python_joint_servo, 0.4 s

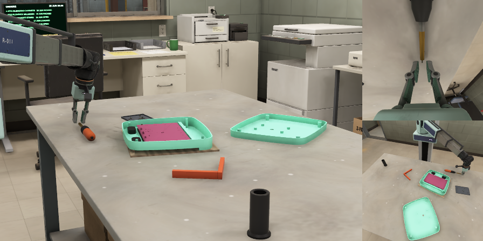R joints -52 79 156 156 13 -74 -40, 482 640 33, -14 21 -97, -99 1 14, 18. Torso joints 675. Base. Camera 56 -1239 473, 40 89 -23, 91 -41 -1
arm.servo_j([-0.913, 1.372, 0.156, 0.156, 0.230, -1.298, -0.690])
arm.gripper.move(0.018)
torso.move(0.675)
base.move(0.000, 0.000, 0.000)

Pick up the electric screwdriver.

arm.servo_j([-0.902, 1.399, 0.137, 0.137, 0.136, -1.350, -0.665])
arm.gripper.move(0.031)
